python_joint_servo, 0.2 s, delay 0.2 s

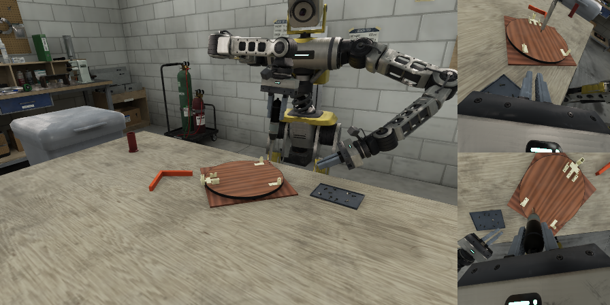R joints 99 7 -95 86 -86 91 -102, 438 23 255, 8 -8 -99, 0 -100 8, 31. L joints 36 68 -73 103 -35 29 -92, 391 175 85, 27 -84 -47, -93 -36 11, 8. Torso joints 434. Base. Camera 1280 329 481, -80 -47 -37, -49 87 -4
right.servo_j([1.731, 0.119, -1.653, 1.500, -1.502, 1.587, -1.775])
right.gripper.move(0.031)
left.servo_j([0.621, 1.195, -1.279, 1.795, -0.607, 0.514, -1.612])
left.gripper.move(0.008)
torso.move(0.434)
base.move(0.000, 0.000, 0.000)

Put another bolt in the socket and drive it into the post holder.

right.servo_j([1.724, 0.269, -1.730, 1.562, -1.599, 1.572, -1.864])
right.gripper.move(0.021)
left.servo_j([1.183, 1.155, -1.791, 1.861, -1.352, 0.520, -0.580])
left.gripper.move(0.009)
torso.move(0.435)
